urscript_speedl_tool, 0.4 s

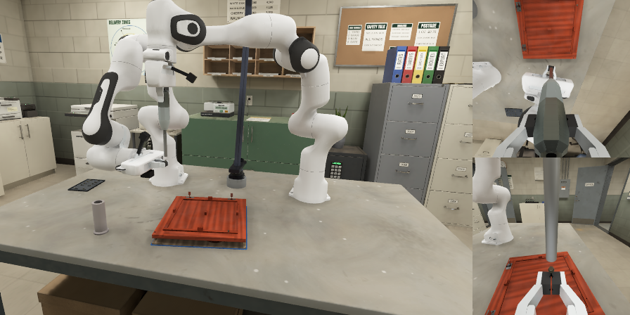R -246 271 912, 98 0 -21, -21 0 -98, 2. L -236 46 910, 0 100 0, -4 0 -100, 34. Camera 494, 1 25 97, 100 -3 0

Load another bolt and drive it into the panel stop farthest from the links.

speedl(in_tool([0.029, 0.000, 0.002, 0.00, 0.00, 0.00]), a=5) # right
rq_move(238) # right
speedl(in_tool([0.000, 0.000, 0.000, 0.00, 0.00, 0.00]), a=5) # left
rq_move(255) # left
